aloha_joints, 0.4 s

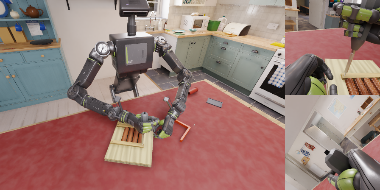R joints 33 43 -47 95 27 5 112, 579 -103 221, 25 97 4, 96 -25 8, 0, tips 15 51 122, 16 61 124, 6 43 78, -10 38 74, -22 36 71. L joints 56 18 -74 68 97 -26 13, 550 -93 71, -24 -71 -66, -91 40 -10, 3, tips 17 -34 106, 18 -60 108, 7 -44 74, -10 -40 66, -21 -39 60. Torso joints 402. Base. Camera 946 -368 681, -72 37 -58, 43 90 3
[0.972, 0.314, -1.289, 1.191, 1.687, -0.454, 0.228, 0.03, 0.017, -0.034, 0.106, 0.018, -0.060, 0.108, 0.007, -0.044, 0.074, -0.010, -0.040, 0.066, -0.021, -0.039, 0.060, 0.576, 0.751, -0.826, 1.652, 0.475, 0.094, 1.958, 0.00, 0.015, 0.051, 0.122, 0.016, 0.061, 0.124, 0.006, 0.043, 0.078, -0.010, 0.038, 0.074, -0.022, 0.036, 0.071, 0.402, 0.000, 0.000, 0.000]

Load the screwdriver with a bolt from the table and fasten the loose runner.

[0.972, 0.314, -1.290, 1.191, 1.686, -0.454, 0.229, 0.03, 0.017, -0.035, 0.106, 0.018, -0.060, 0.108, 0.006, -0.044, 0.074, -0.010, -0.040, 0.066, -0.021, -0.039, 0.060, 0.580, 0.756, -0.826, 1.659, 0.477, 0.088, 1.960, 0.00, 0.016, 0.064, 0.117, 0.018, 0.049, 0.120, 0.006, 0.042, 0.073, -0.010, 0.040, 0.066, -0.021, 0.039, 0.060, 0.402, 0.000, 0.000, 0.000]
